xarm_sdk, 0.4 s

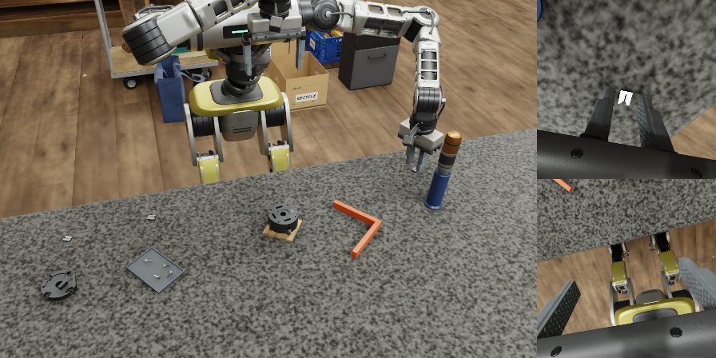R 277 29 350, 0 1 -100, 0 -100 -1, 110. L 333 433 34, -3 8 -100, -91 -41 -1, 26. Base. Camera 1242 -236 842, -74 20 -64, 25 97 1
right.set_servo_cartesian([277.4, 28.9, 350.0, -179.7, 0.1, 0.0])
right.set_gripper_position(850)
left.set_servo_cartesian([332.8, 432.5, 33.7, -179.6, 4.8, -65.8])
left.set_gripper_position(201)
base.move(0.0, 0.0, 0.0)

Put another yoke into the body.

left.set_servo_cartesian([332.2, 433.7, 12.5, -179.6, 4.8, -65.8])
